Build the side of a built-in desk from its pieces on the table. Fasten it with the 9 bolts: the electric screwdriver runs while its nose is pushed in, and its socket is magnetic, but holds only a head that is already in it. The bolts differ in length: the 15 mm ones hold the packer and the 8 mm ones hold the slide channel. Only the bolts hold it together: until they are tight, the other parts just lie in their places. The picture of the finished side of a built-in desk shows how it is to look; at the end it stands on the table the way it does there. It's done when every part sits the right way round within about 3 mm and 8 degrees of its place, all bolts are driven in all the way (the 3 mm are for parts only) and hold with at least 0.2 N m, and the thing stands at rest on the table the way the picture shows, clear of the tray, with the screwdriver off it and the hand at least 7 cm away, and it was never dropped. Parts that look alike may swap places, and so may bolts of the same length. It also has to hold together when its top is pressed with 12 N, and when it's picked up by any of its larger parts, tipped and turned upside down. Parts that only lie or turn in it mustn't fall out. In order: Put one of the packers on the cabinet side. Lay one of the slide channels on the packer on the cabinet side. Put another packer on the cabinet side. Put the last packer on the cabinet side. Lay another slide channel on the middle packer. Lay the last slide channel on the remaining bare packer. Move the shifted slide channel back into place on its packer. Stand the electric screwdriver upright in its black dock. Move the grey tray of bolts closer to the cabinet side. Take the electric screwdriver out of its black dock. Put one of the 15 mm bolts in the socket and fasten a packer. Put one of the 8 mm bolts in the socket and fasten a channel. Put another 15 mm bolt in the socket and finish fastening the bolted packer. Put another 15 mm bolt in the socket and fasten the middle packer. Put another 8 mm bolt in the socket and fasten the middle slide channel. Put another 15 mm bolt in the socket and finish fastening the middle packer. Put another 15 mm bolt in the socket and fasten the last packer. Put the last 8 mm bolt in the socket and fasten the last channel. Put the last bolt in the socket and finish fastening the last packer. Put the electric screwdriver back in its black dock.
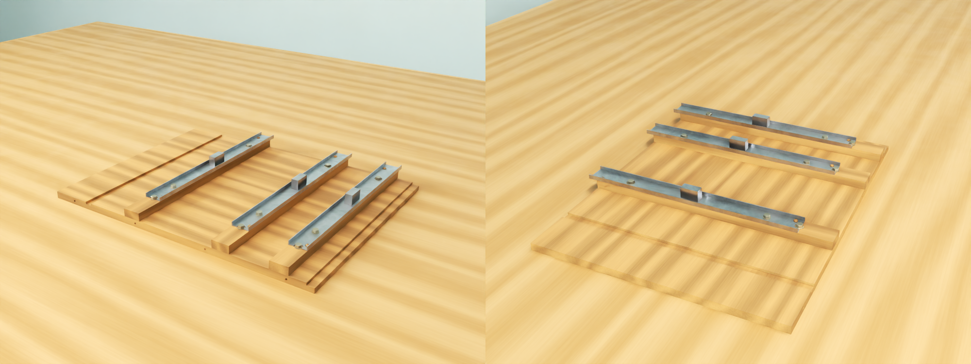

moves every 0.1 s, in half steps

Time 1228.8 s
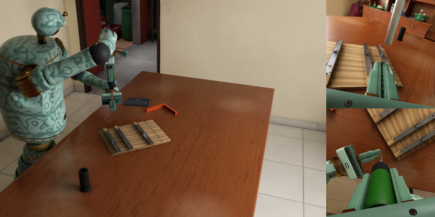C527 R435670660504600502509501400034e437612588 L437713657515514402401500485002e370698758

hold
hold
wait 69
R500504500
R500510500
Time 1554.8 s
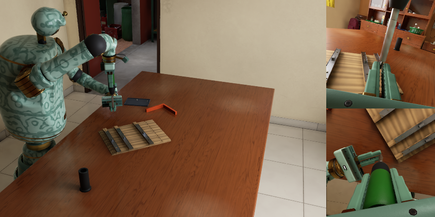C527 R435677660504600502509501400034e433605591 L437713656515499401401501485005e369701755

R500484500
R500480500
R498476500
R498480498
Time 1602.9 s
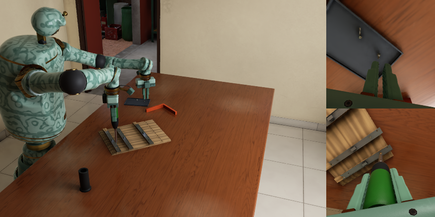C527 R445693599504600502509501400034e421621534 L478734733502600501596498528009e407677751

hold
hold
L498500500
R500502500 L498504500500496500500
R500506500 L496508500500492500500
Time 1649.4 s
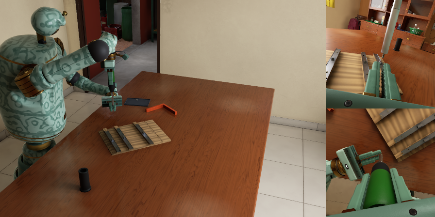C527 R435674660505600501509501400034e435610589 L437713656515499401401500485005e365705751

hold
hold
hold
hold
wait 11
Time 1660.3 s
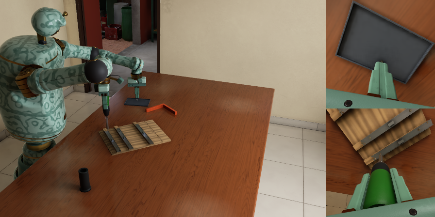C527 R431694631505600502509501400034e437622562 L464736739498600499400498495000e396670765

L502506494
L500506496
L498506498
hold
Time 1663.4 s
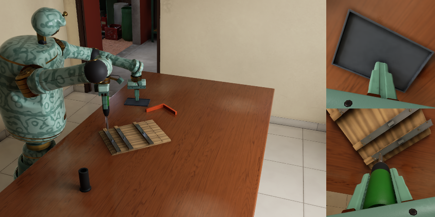C527 R431693631505600502509501400034e437622562 L463739736498600499400498495000e397671764

hold
hold
hold
hold
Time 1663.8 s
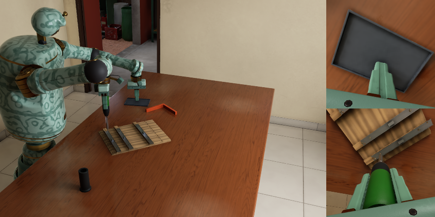C527 R431693631505600502509501400034e437622562 L463739736498600499400498495000e397671764

hold
hold
hold
L498500500
L498498500
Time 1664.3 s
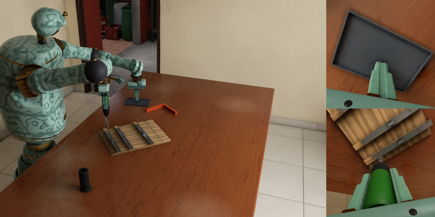C527 R431694631505600502509501400034e437622562 L463739736498600499400498495000e397671764

L498494500
L498490500
L500486502500500500514
L500482510500500500507
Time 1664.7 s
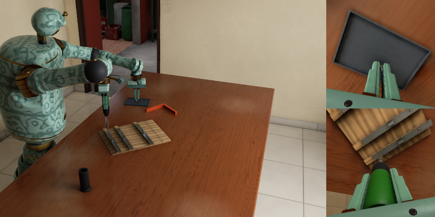C527 R431693631505600502509501400034e437622562 L463737737498600499400498495014e397671764

L498482518500500500504
L498486520
L500492520
L500496512
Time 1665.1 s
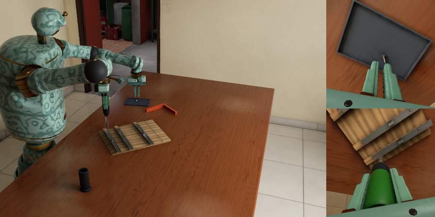C527 R431693631505600502509501400034e437621562 L463734741498600498400498495009e396669766

hold
hold
hold
hold
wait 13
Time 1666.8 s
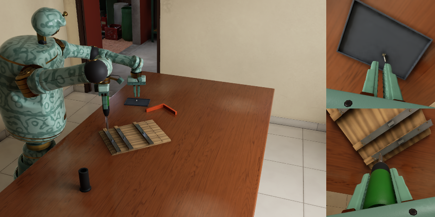C527 R431694631505600502509501400034e437622562 L463734741498600498400498495009e395669766

hold
hold
hold
hold
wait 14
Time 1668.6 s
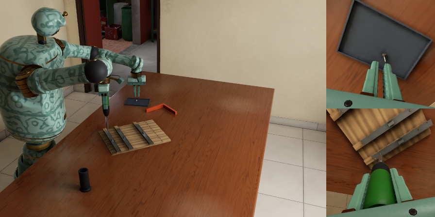C527 R431694631505600502509501400034e437622562 L463734741498600499400498495009e395669766

hold
hold
hold
hold
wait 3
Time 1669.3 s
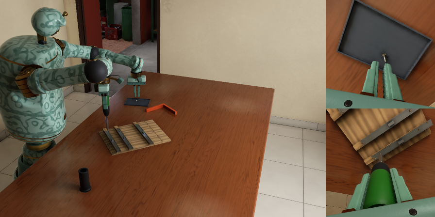C527 R431694631505600502509501400034e437622562 L463734741498600498400498495009e395669766

hold
hold
hold
hold
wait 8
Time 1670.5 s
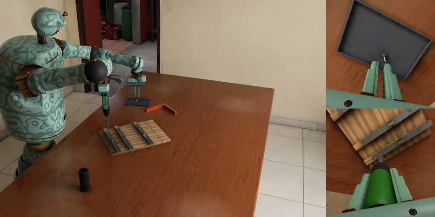C527 R431694631505600502509501400034e437622562 L463734741498600499400498495009e395669766

hold
hold
hold
hold
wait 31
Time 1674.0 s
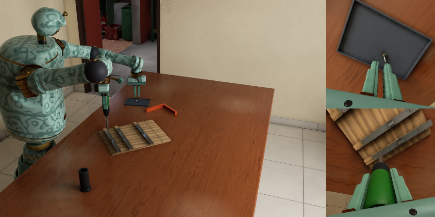C527 R431694631505600502509501400034e437622562 L463734741498600499400498495009e395669766

hold
hold
hold
hold
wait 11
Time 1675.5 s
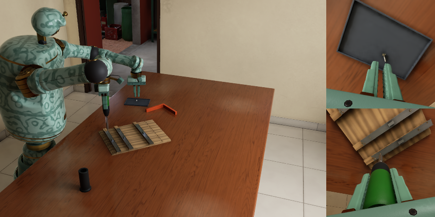C527 R431694631505600502509501400034e437622562 L463734741498600499400498495009e395669766

hold
hold
hold
hold
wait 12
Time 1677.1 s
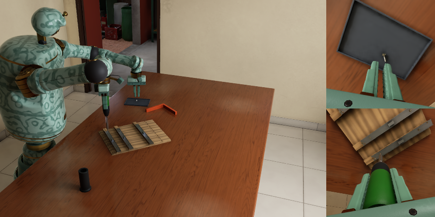C527 R431694631505600502509501400034e437622562 L463734741498600498400498495009e395669766

hold
hold
hold
hold
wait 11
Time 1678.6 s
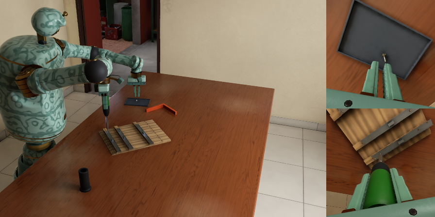C527 R431694631505600502509501400034e437622562 L463734741498600498400498495009e395669766

hold
hold
hold
hold
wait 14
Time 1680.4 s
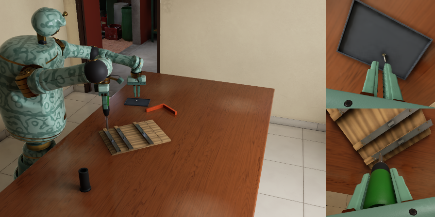C527 R431694631505600502509501400034e437622562 L463734741498600499400498495009e395669766

hold
hold
R498500500 L498502498500486500500
R500506500 L494506496500466500500
R500510500 L494510494500460500500
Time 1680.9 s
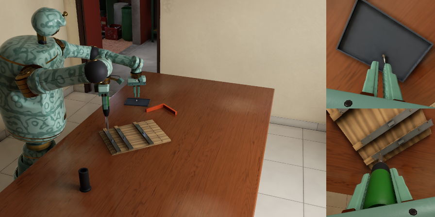C527 R431694631505600502509501400034e437622562 L463735740498600498401498483009e395669766

R498512500 L494512496502462500500
R498512500 L496512496502468500500
R498510500 L496510494500476498500e506476506
R498506500 L498510488498482498500e520438508
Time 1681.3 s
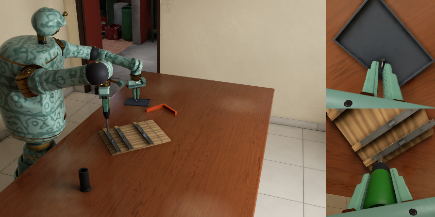C527 R431697631505600502508501400034e437624562 L462738739499600498408498460009e396667766

R498504500 L496506496498484500500e528414506
L496504504500486500500e524424502
R498500500 L496504506500490500500e518446498
R498500500 L496506502500494500500e514468496
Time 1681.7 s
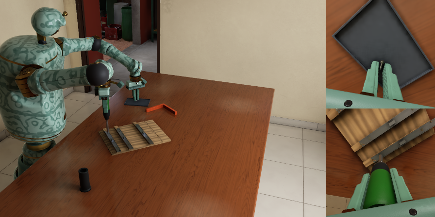C527 R431698631505600502508501400034e438625563 L462740739499600498413498451009e401652767

R498502500
R500502498 L498502500500498500500
R504500498 Le504494496
R502498502 L498500500
